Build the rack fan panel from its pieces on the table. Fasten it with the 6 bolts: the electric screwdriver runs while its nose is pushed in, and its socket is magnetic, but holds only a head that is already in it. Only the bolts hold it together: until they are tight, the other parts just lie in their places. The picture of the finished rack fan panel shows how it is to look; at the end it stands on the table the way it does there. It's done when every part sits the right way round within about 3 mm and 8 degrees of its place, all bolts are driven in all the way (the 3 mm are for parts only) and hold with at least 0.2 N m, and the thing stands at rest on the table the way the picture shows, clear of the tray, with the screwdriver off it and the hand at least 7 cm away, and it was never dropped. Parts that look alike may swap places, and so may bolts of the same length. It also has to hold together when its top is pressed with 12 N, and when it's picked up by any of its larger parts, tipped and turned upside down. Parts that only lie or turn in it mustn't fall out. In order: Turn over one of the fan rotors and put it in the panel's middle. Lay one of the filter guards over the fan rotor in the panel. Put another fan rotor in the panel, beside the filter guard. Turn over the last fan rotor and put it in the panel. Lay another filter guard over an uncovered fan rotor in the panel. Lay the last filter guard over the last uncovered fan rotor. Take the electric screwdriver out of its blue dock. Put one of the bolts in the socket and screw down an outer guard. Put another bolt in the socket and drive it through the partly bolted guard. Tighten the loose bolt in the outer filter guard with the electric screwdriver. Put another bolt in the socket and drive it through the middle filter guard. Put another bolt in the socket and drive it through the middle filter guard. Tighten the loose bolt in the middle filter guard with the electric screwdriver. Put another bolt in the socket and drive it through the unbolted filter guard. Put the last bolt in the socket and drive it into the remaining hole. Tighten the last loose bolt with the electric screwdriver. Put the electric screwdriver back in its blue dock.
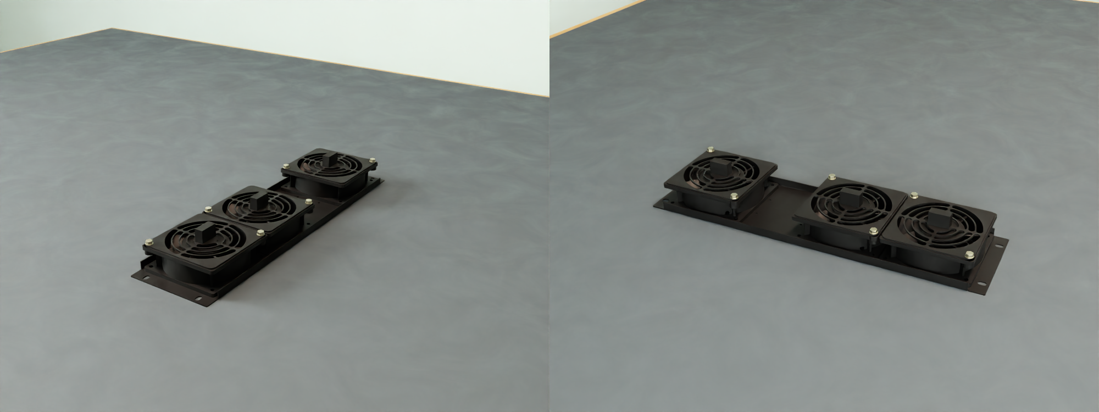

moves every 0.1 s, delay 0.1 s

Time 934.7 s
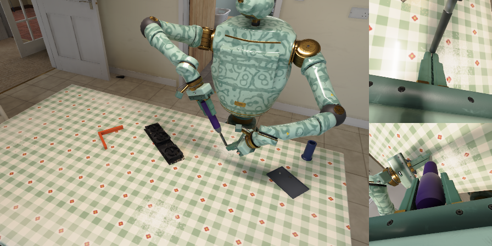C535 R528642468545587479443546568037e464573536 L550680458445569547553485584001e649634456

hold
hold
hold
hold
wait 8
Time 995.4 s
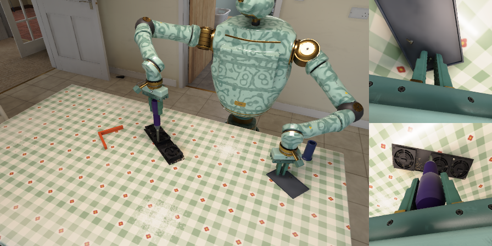C535 R469651486499600500420499560037e455578553 L607701440500600499400500502014e673637467

hold
R501500500
hold
hold
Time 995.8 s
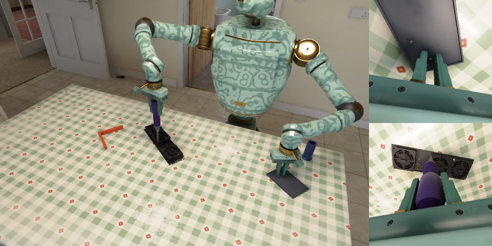C535 R469652485499600500420499560037e455578553 L607701440500600499400500502014e673637467

hold
hold
hold
hold
hold
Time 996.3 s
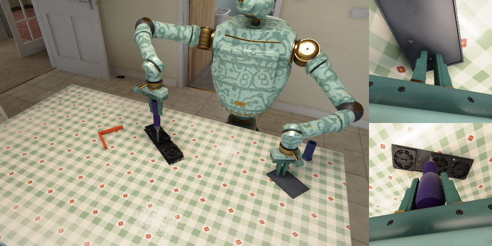C535 R469652485499600500420499560037e455578553 L607701440500600499400500502014e673637467

hold
hold
L500500501500500500497
L500500501500500500496
hold
